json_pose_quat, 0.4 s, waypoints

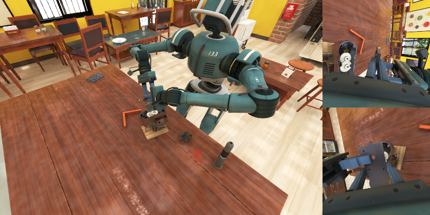R 439 -74 261, 24 55 -80, 9 -83 -55, 58. L 473 -56 272, 8 -85 -52, -24 -52 82, 7. Base. Camera 802 423 766, -48 -53 -70, -75 67 1
{"right": {"position": [0.439, -0.074, 0.261], "rotation": [0.291, -0.948, -0.008, -0.132], "gripper": 0.058}, "left": {"position": [0.473, -0.056, 0.272], "rotation": [0.482, 0.866, -0.087, 0.095], "gripper": 0.007}, "base": [0.000, 0.000, 0.000]}

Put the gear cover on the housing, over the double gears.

{"right": {"gripper": 0.048}, "left": {"rotation": [0.483, 0.866, -0.087, 0.095], "gripper": 0.022}}
